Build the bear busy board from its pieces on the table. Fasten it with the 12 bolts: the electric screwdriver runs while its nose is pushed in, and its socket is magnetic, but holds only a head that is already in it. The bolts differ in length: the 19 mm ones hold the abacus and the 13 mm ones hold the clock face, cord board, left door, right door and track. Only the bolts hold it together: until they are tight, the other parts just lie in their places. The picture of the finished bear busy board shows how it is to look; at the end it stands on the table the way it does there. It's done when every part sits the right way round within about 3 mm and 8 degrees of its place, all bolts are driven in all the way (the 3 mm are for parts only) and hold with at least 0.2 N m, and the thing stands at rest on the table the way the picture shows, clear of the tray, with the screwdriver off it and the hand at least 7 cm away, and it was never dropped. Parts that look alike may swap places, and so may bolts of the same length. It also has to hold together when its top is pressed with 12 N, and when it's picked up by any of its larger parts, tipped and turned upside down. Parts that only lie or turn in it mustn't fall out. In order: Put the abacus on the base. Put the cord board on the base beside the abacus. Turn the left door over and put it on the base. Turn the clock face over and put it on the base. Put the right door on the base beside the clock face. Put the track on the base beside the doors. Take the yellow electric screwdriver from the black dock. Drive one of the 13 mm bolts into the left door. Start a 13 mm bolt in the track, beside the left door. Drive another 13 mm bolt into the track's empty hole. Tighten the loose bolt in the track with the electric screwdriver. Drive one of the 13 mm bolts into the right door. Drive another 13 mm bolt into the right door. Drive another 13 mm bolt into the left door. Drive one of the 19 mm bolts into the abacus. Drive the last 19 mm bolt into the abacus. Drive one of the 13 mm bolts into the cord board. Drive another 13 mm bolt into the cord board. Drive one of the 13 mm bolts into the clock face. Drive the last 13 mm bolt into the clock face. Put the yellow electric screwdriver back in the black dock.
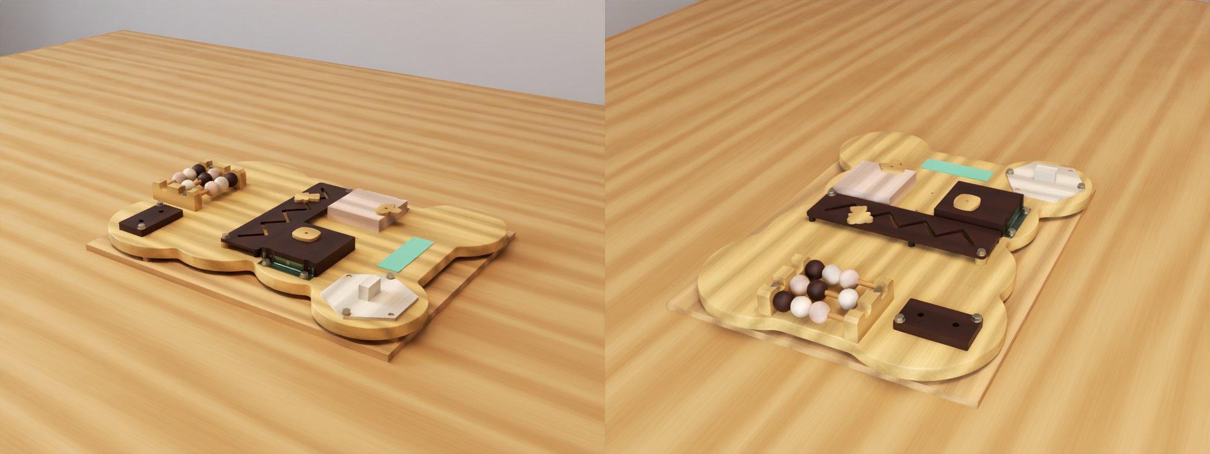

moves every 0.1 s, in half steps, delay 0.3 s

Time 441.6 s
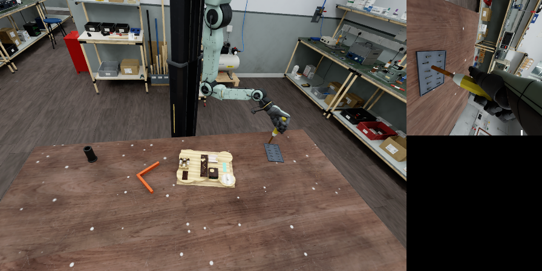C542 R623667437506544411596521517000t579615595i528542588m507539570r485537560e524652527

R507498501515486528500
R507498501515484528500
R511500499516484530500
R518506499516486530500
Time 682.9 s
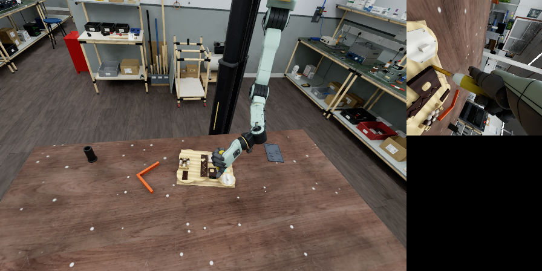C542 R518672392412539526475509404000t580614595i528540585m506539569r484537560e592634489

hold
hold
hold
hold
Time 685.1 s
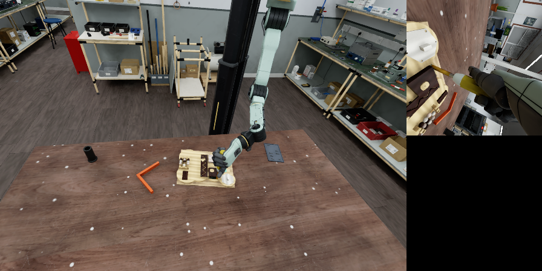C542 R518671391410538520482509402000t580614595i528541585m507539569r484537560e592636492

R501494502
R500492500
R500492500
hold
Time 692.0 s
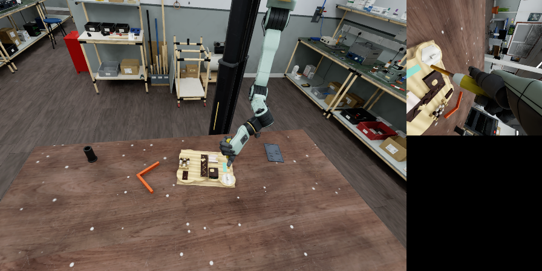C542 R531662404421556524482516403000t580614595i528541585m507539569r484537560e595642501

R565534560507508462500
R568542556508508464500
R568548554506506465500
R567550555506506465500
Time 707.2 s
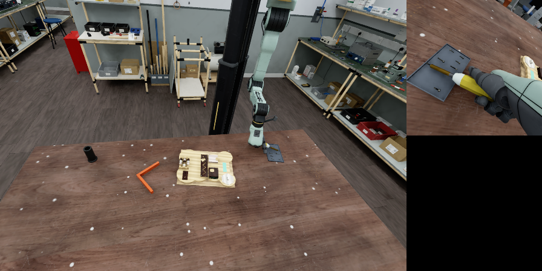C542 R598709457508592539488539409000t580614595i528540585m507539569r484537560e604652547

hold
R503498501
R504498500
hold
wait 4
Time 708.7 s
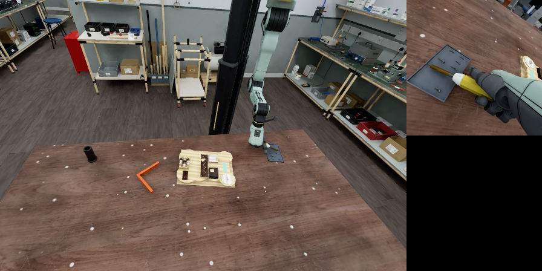C542 R598709456507592539488539409000t580614595i528541585m507539569r484537560e604652546

hold
R501500497
R499500498
R496500500
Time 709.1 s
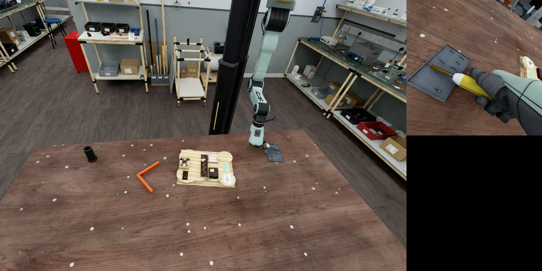C542 R598709456507592539488539409000t580614595i528541585m507539569r484537560e604652546

R491496500
R489490501502500499500
R491484505509502500500
R493482508519508501500
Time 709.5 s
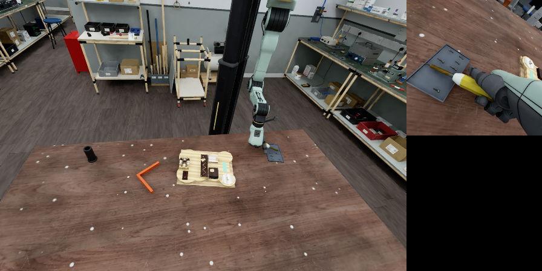C542 R597709456507592539488539409000t580614595i528541585m507539569r484537560e604652546

R496480509524510503500
R499478507526510506500
R499476507527512508500
R501478506524510507500
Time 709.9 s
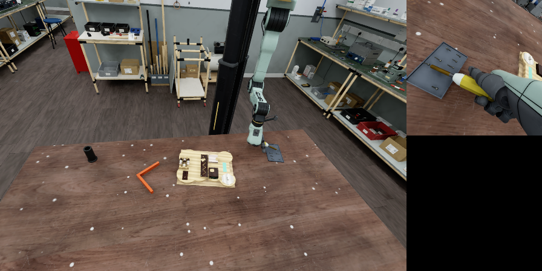C542 R596705458509587549483550415000t580614595i528541585m507539569r484537560e603652540

R502486504515506503500
hold
hold
hold
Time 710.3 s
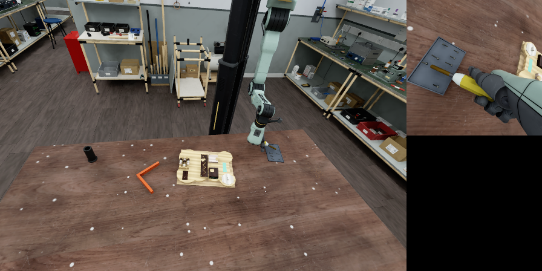C542 R596701460509578562475562426000t580614595i528541585m507539569r484537560e602651532

hold
hold
hold
hold
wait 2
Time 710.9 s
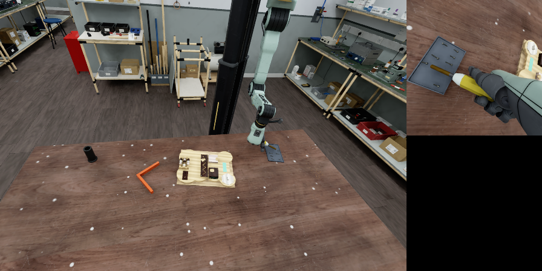C542 R596701460509577563475563426000t580614595i528541585m507539569r484537560e602651531

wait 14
R499498498497498499500
R497498490497494499500
R496498484500490500500
R494498481500486500500
R494498481497486499500
R495500482497488499500
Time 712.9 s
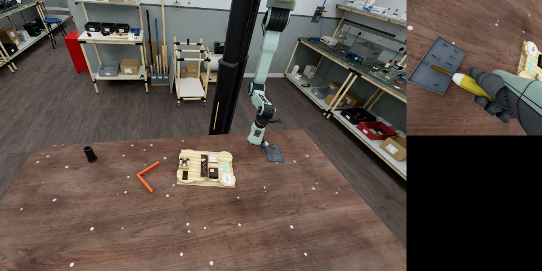C542 R595701459507578563477562425000t580614595i528541585m507539569r484537560e602651529

R496498484499490498500
hold
R501500497498498501500
hold
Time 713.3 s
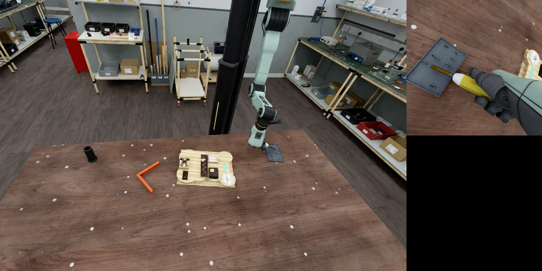C542 R594701455500577563485563423000t580614595i528541585m507539569r484537560e602650525

hold
hold
hold
hold
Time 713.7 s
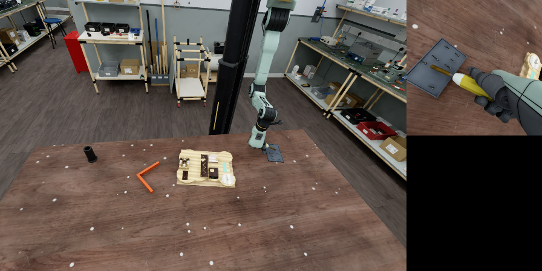C542 R594701454499578563486562423000t580614595i528541585m507539569r484537560e602650525

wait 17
R500498500499500498500
R502502499496498497500
R505508497494496497500
R509510500
R512510500
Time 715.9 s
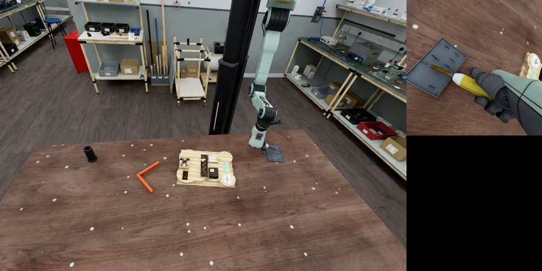C542 R594701454499578562487562422000t580614595i528541585m507539569r484537560e602650526

R511508499499500498500
R506506499
R504504500
R505502502
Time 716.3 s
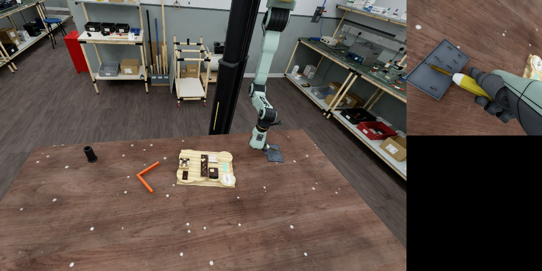C542 R596704454499579561488561422000t580614595i528541585m507539569r484537560e602650527

R505500502
R505500502
hold
hold
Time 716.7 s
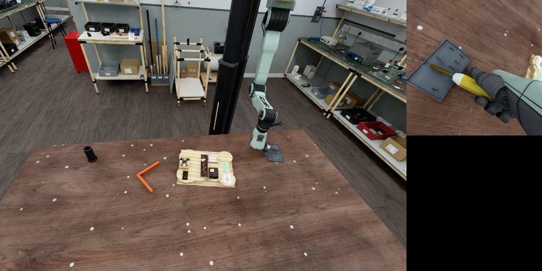C542 R597704454500579561489561421000t580614595i528540585m507539569r484537560e602650527

R500498500
R500498500498500501500
hold
hold
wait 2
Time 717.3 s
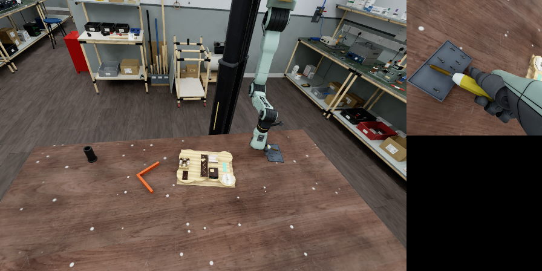C542 R598704454500579561489560421000t580614595i528540585m507539569r484537560e602651528

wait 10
R502498499
hold
R503498501
hold
hold
hold
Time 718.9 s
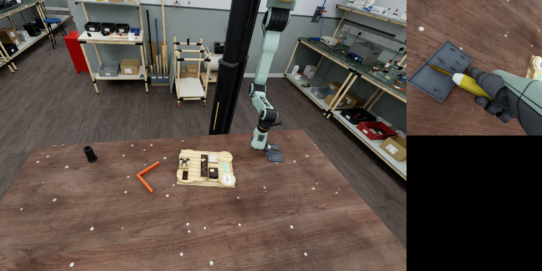C542 R598704454500579561489560421000t580614595i528541585m507539569r484537560e602651528

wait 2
R502500499
hold
R503500501
R505498509500506500500
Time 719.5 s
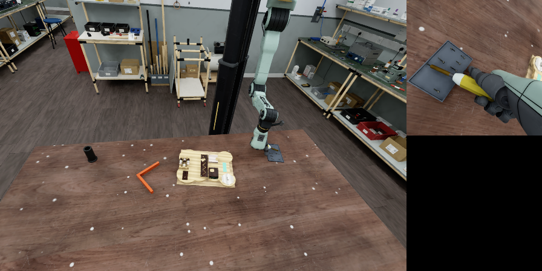C542 R598704454500579561488560421000t580614595i528540585m507539569r484537560e602651528

R507498517500510500500
R505500518500510500500
R502498517500510500500
R503496510
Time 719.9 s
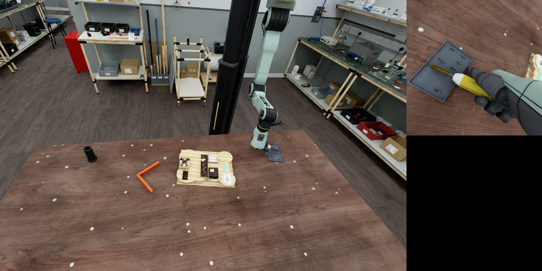C542 R599704456503579561485560422000t580614595i528541585m507539569r484537560e602651529

R502496504
R500496500
R500496500
hold
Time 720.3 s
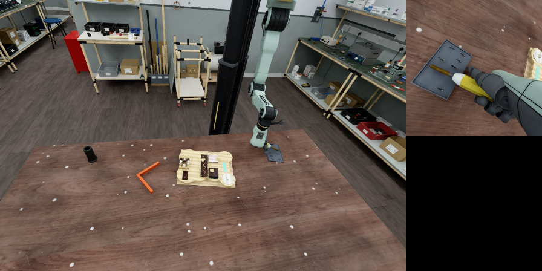C542 R599704458505579561482560422000t580614595i528541585m507539569r484537560e603651532

hold
R500500500
R499502498
R496502497
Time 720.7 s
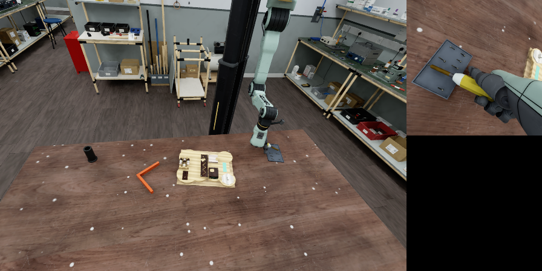C542 R599704458505579561482561423000t580614595i528541585m507539569r484537560e603651531

R493498499
R491494500
R491494500496498500500
R487498498486494496500
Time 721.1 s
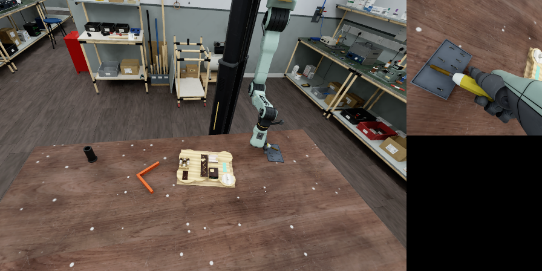C542 R599704458505579561482561423000t580614595i528541585m507539569r484537560e602651531

R485504494477490492500
R486506492473490492500
R490504490470488496500
R490504490470488499500
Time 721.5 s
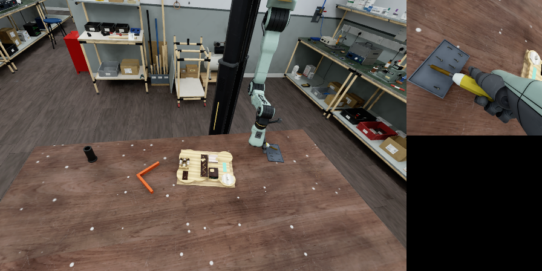C542 R596704457505584554487554417000t580614595i528541585m507539569r484537560e602652535

R492502493474490498500
R496500497485494497500
hold
hold
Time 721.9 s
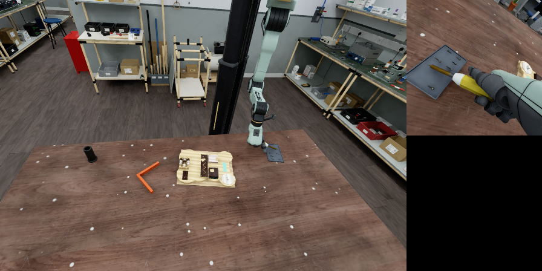C542 R594706454503593536496536407000t580614595i528541585m507539569r484537560e603652545

hold
hold
hold
hold
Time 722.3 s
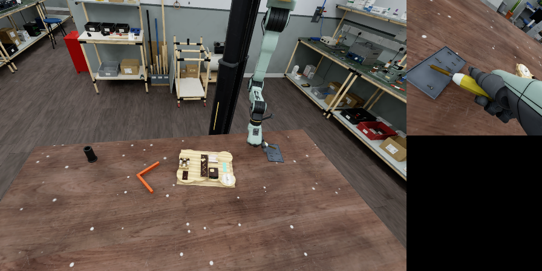C542 R593706454503594534497534406000t580614595i528541585m507539569r484537560e604652546

hold
hold
hold
hold
hold
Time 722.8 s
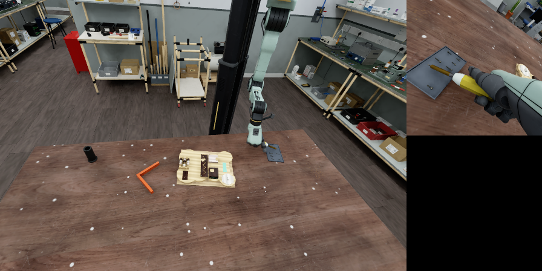C542 R593706454503594534497534406000t580614595i528541585m507539569r484537560e604652546

hold
hold
hold
hold
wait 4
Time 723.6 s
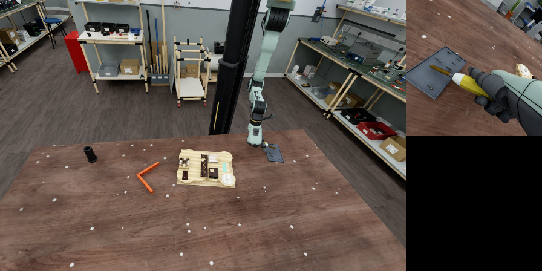C542 R593706454503594534497534406000t580614595i528541585m507539569r484537560e604652546

hold
hold
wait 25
R500496500
R499482498
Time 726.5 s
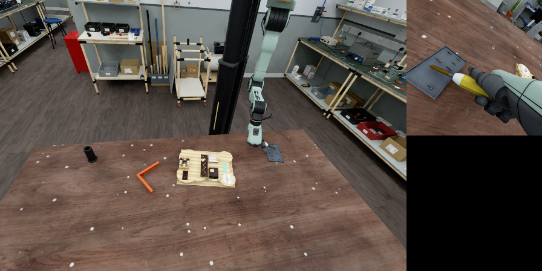C542 R593706454503594534497534406000t580614595i528541585m507539569r484537560e604652546

R496464497499500503500
R480444493501500513500
R461432487502500524500
R448428481503500530500
R445426478504500537500
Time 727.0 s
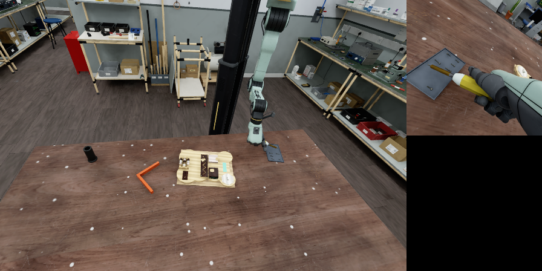C542 R592700453501594533496533406000t580614595i528541585m507539569r484537560e603652544

R443424479503498539500
R441424480502498538500
R438428482504500537500
R434434479503500539500
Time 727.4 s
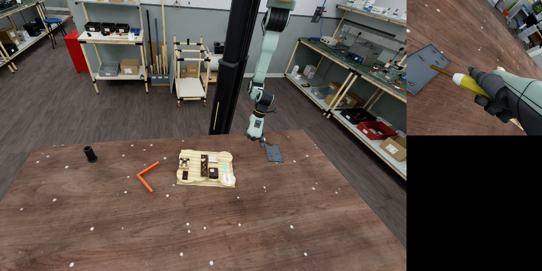C542 R580684449477591535487533406000t580614595i528541585m507539569r484537560e602652535

R428448478501498538500
R421462477501498538500
R413470475499498539500
R409476472496498539500
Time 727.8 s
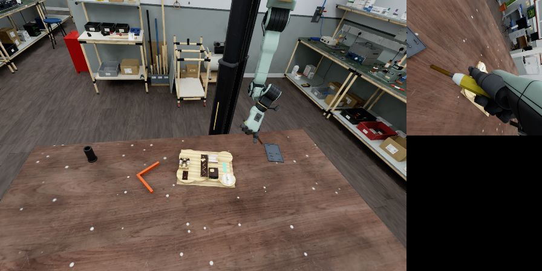C542 R564669445453580536479530407000t580614595i528541585m507539569r484537560e602650527

R408480473496496539500
R409484475496496539500
R410484474496496539500
R415486474495496537500
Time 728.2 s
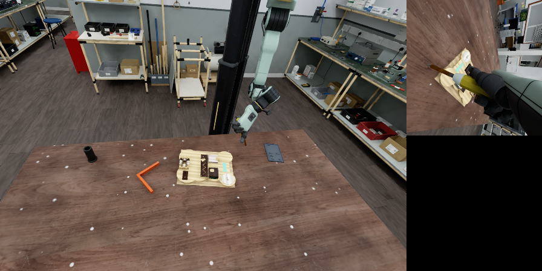C542 R544662439432564535472522407000t580614595i528541585m507539569r484537560e600650524

R434498479496496530500
R457512487497496520500
R480524493499496510500
R496530497
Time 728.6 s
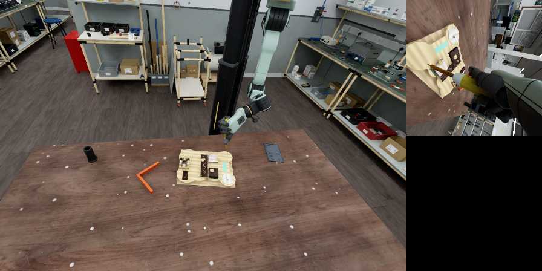C542 R524659434416544534468512406000t580614595i528541585m507539569r484537560e598649523

R502522499
hold
hold
hold
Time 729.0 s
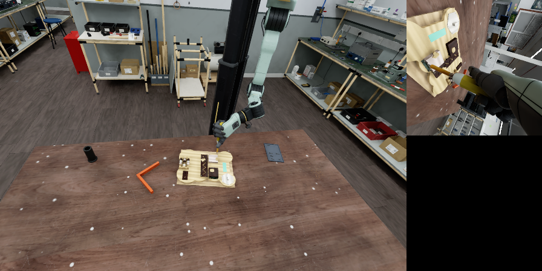C542 R520664432413538532469510405000t580614595i528541585m507539569r484537560e598650524

hold
hold
hold
hold
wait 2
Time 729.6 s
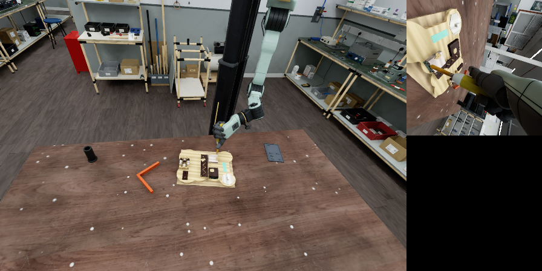C542 R520664432413538532470509405000t580614595i528541585m507539569r484537560e598650524

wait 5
R498502501
R496510500
R496516500498502501500
R498512501
R500506500
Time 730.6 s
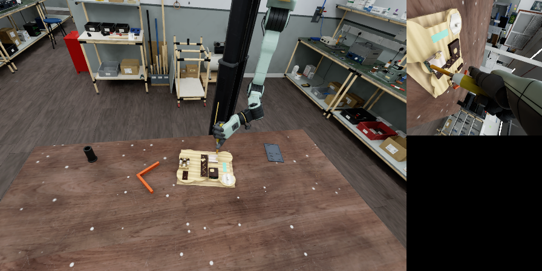C542 R520665432413538532470509405000t580614595i528541585m507539569r484537560e598650524

R498502501
R498502501
hold
R503502501
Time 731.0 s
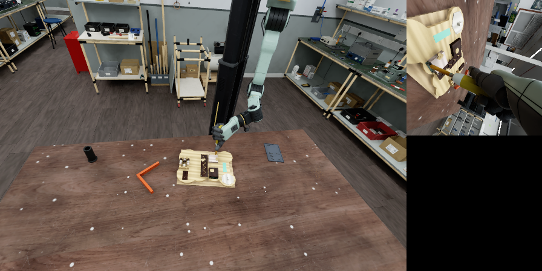C542 R519667432413537532469509405000t580614595i528541585m507539569r484537560e598650524

R504502503
R504502503
R504500503
hold
R500498500
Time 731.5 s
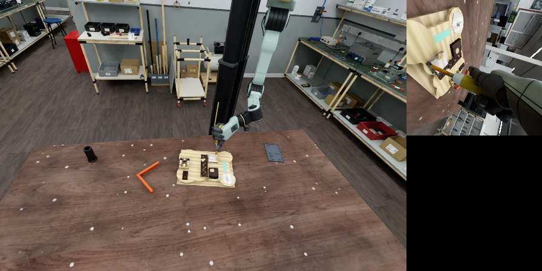C542 R519667432413538532469508405000t580614595i528541585m507539569r484537560e598650525

R499500498
hold
R499498498
hold
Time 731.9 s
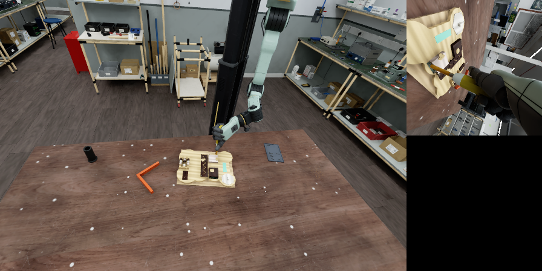C542 R520668433413537532469508405000t580614595i528541585m507539569r484537560e598650525

hold
hold
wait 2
R500500500
hold
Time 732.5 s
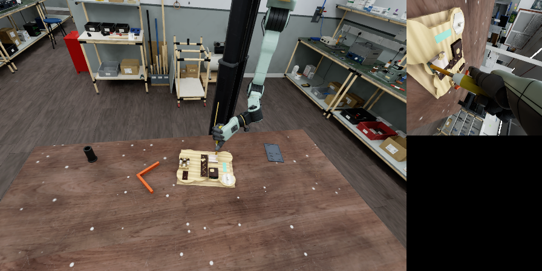C542 R519668432413537532469509405000t580614595i528540585m507539569r484537560e598650524

R503502501
R502504499
R500506500
R498504501
R497504504
R497506504
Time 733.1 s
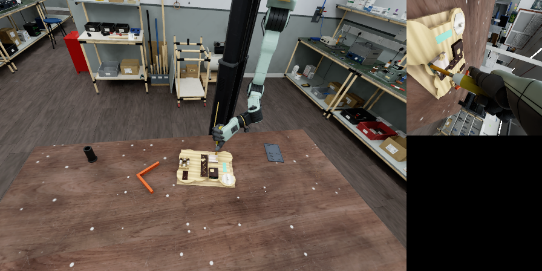C542 R520669432413537532469509405000t580614595i528540585m507539569r484537560e598650524

R496510502
R496512502500500500500
R498510501
R499510503
